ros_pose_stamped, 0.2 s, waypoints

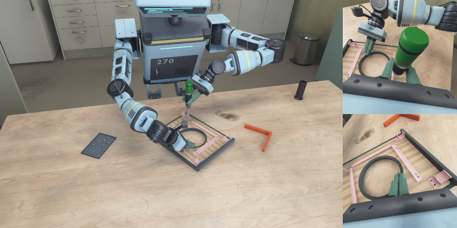R 627 -24 35, -17 73 -66, 97 22 0, 2. L 453 -6 157, 35 -75 -56, -91 -42 0, 31. Base. Camera 1480 -264 876, -79 14 -60, 18 98 -1
right_pose: {position: {x: 0.6272, y: -0.0240, z: 0.0355}, orientation: {x: -0.568, y: -0.713, z: -0.257, w: 0.322}}
right_gripper: {position: 0.0016}
left_pose: {position: {x: 0.4532, y: -0.0055, z: 0.1571}, orientation: {x: 0.744, y: -0.476, z: 0.395, w: 0.251}}
left_gripper: {position: 0.0309}
base: {forward: 0.0000, left: 0.0000, turn_left: 0.000}

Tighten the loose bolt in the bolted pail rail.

right_pose: {position: {x: 0.6270, y: -0.0240, z: 0.0306}, orientation: {x: -0.569, y: -0.713, z: -0.254, w: 0.321}}
right_gripper: {position: 0.0001}
left_pose: {position: {x: 0.4545, y: -0.0048, z: 0.1505}, orientation: {x: 0.747, y: -0.476, z: 0.392, w: 0.250}}
left_gripper: {position: 0.0000}
base: {forward: 0.0000, left: 0.0002, turn_left: 0.000}
